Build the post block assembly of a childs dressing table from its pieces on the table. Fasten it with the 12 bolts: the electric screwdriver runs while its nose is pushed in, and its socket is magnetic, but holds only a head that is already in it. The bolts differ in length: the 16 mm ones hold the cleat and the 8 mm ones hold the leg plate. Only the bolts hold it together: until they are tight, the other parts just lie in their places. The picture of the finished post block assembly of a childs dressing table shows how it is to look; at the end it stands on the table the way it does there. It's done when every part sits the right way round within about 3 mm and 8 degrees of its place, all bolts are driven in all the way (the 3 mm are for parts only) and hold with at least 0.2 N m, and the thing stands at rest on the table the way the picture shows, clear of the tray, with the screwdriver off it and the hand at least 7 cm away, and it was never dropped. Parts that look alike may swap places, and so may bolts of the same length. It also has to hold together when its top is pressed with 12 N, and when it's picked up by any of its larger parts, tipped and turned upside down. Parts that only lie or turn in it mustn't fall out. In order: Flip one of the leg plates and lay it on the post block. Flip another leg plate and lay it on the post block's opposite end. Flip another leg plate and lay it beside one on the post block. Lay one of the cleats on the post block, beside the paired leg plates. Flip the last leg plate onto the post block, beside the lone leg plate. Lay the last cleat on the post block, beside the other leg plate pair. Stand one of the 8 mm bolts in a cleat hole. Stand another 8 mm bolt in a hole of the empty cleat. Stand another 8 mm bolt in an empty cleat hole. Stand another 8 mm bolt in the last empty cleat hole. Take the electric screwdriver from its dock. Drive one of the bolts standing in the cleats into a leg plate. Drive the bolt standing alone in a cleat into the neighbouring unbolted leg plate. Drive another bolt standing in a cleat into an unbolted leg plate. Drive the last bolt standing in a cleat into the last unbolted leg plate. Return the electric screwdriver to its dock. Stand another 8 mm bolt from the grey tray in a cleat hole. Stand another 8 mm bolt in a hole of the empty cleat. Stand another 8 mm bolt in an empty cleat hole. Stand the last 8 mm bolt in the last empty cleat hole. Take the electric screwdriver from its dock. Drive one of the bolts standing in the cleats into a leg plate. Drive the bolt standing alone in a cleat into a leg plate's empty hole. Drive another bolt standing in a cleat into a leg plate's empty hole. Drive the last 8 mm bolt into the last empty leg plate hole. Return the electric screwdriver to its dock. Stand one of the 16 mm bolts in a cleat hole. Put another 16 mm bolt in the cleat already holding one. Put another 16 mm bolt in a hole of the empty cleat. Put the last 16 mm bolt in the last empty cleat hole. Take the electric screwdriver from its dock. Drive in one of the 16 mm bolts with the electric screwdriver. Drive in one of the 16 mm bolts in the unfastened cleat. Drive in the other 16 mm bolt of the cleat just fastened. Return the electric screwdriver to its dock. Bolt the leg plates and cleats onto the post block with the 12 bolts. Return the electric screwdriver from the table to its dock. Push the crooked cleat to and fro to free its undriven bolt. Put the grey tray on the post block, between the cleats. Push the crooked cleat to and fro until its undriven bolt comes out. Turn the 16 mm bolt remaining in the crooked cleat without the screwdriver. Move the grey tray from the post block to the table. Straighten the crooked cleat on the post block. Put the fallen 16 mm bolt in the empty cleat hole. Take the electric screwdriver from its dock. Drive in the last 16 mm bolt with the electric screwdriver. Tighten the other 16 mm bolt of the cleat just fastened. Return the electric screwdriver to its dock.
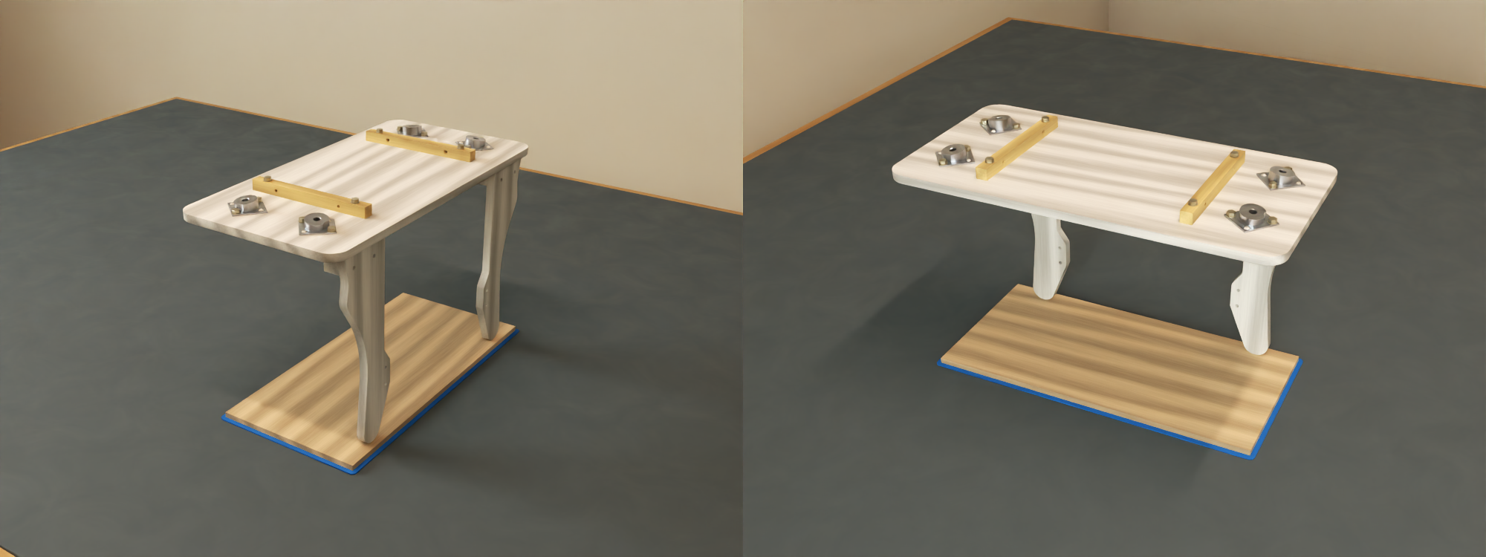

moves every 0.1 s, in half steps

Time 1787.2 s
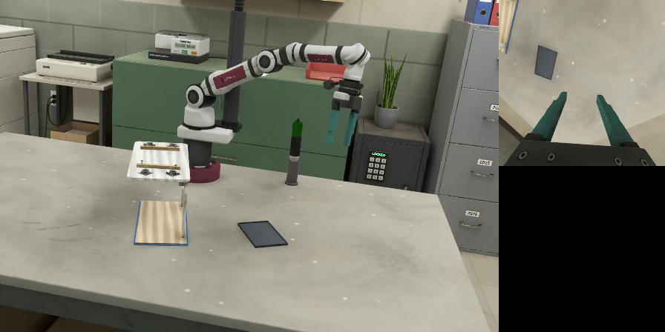C519 R574604628491599486583515554058

R566496583494520492500
R563496588494520492500
R558498589497520492500
R552500591497522492500
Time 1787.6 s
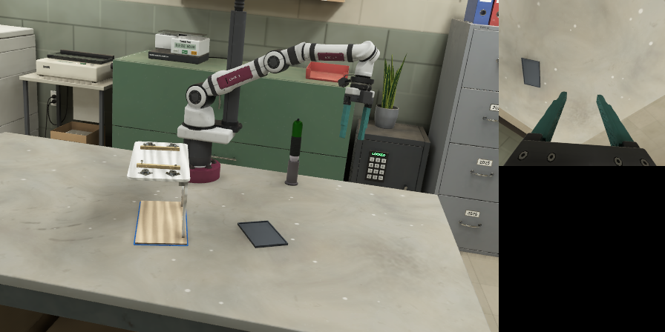C519 R586603647494598483591513540058

R546500595495522494500
R537504600498524497500
R527508604499526498500
R516512605497528500500
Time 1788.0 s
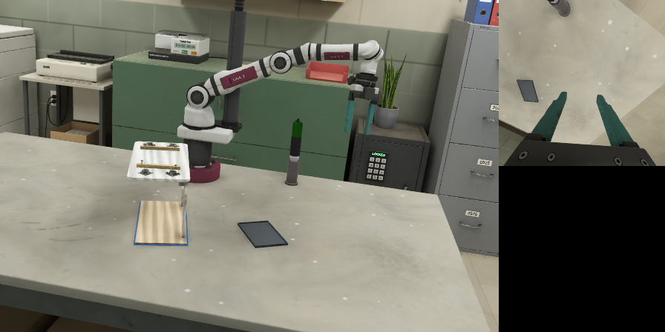C519 R593604668493598481597512523058

R506516605494528502500
R493520602494530505500
R483524598495534506500
R474524589492534509500
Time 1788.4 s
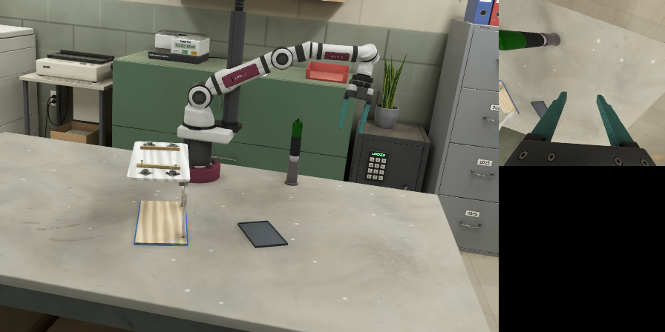C519 R591609689485596477599515499058

R468526581489534508500
R462528570487534510500
R460530560486532511500
R457532552484532509500
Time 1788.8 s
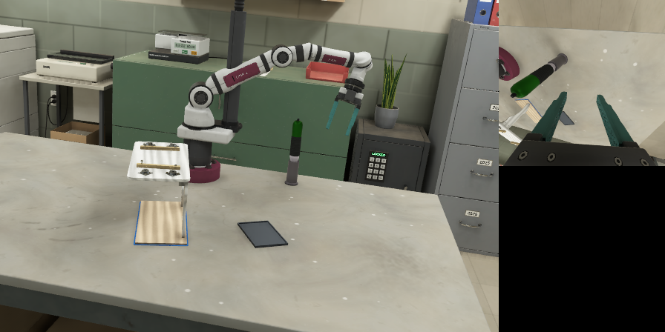C519 R585614702474593473595520477058

R456534545482532509500
R459534538480530510500
R461534531479530508500
R461534524478530507500
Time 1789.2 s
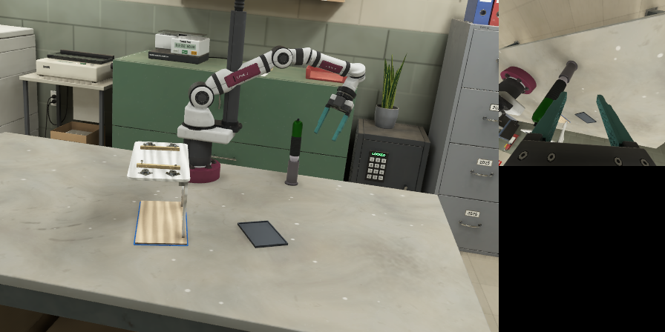C519 R575622711461585465585518451058

R461534521478528507500
R462536519476526505500
R464538515475526503500
R466536511474526502500
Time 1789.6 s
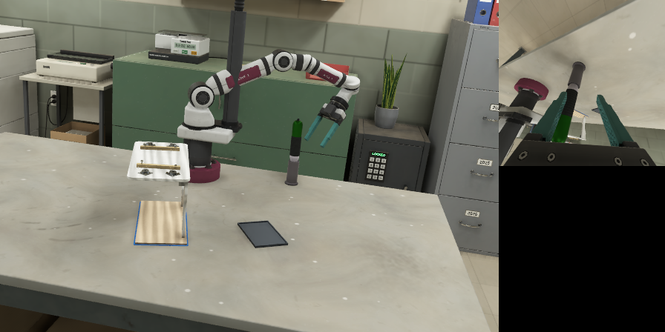C519 R568629714453578459575511435058

R466534508474524502500
R466528501478518501500
R468522494486512501500
R474512492493508500500
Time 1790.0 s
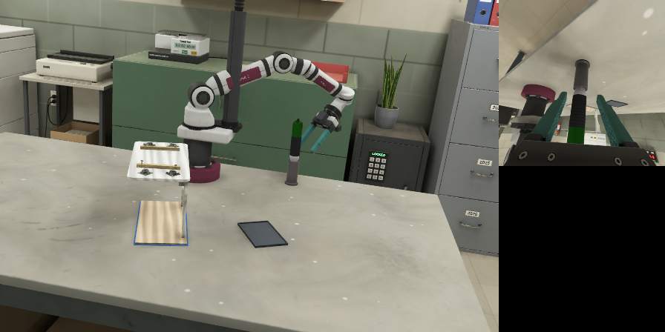C519 R560635714446571454565500424058

R481504492497504500500
R490500493
hold
hold
hold
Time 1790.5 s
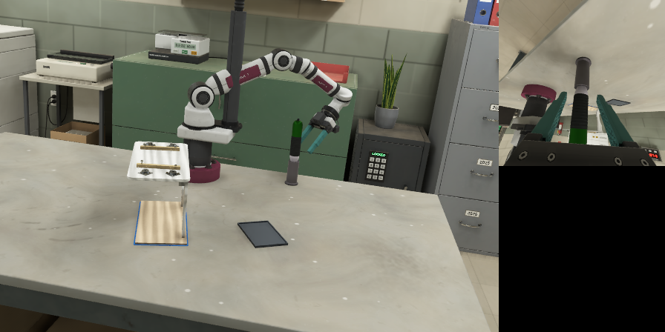C519 R558635713446571454564499423058

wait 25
R500500500500500500494
R496500498
R494502495500500500488
R488504487
R477506479
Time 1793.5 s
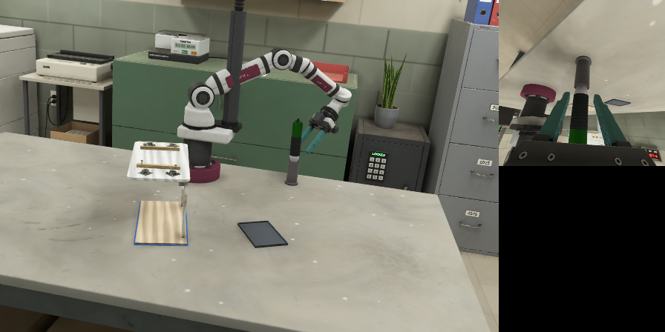C519 R557636711446571454564499423046

R469508475
R467508475
R468506477
R472504483
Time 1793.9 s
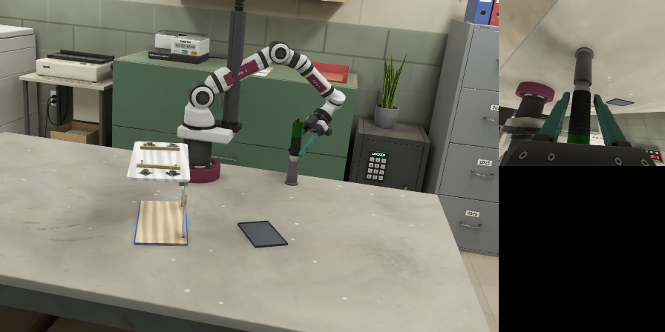C519 R551637707446571454564499423046

R482502489
R490502493
hold
hold
